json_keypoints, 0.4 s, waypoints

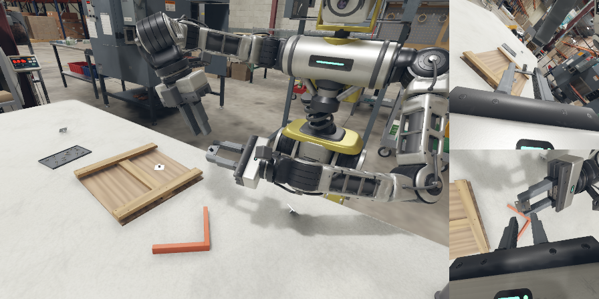R 485 -167 263, -20 33 -92, 3 94 33, 24. L 465 -140 205, 16 -99 -1, -85 -15 50, 31. Base. Camera 861 148 481, -73 -48 -48, -57 82 4
{"right": {"points": [509.5, -207.1, 373.5, 484.6, -187.8, 255.7, 485.9, -146.7, 270.2]}, "left": {"points": [445.7, -21.8, 206.2, 443.5, -143.9, 218.1, 487.2, -136.4, 192.2]}, "base": [0.0, 0.0, 0.000]}

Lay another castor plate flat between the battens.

{"right": {"points": [499.9, -191.8, 330.0, 475.0, -172.6, 212.1, 476.9, -131.5, 226.5]}, "left": {"points": [445.7, -21.8, 206.3, 456.8, -141.6, 210.3, 473.8, -138.7, 200.2]}, "base": [-0.1, 0.0, 0.000]}
